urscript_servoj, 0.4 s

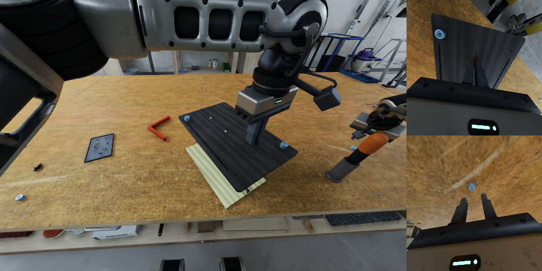R joints 99 66 -122 55 -97 54 54, 500 -659 58, 24 -40 -88, 84 54 -2, 32. L joints 114 -10 -95 77 -65 87 -66, 360 -132 215, 0 0 -100, -48 88 0, 6. Torso joints 319. Base. Head -2 42. Camera 124 -3 439, 74 -3 -67, -3 -100 0
servoj([1.7281, 1.1533, -2.1355, 0.9655, -1.6868, 0.9471, 0.9343]) # right
rq_move(180) # right
servoj([1.9878, -0.1669, -1.6504, 1.3404, -1.1384, 1.5257, -1.1603]) # left
rq_move(242) # left
set_torso([0.319])
set_base([0.000, 0.000, 0.0000])
set_head([-0.0341, 0.7341])

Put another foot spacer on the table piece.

servoj([1.6999, 1.1387, -2.1358, 0.9286, -1.6946, 0.9083, 0.9687]) # right
servoj([1.9875, -0.1673, -1.6505, 1.3392, -1.1381, 1.5261, -1.1610]) # left
rq_move(254) # left
set_head([-0.0354, 0.7340])
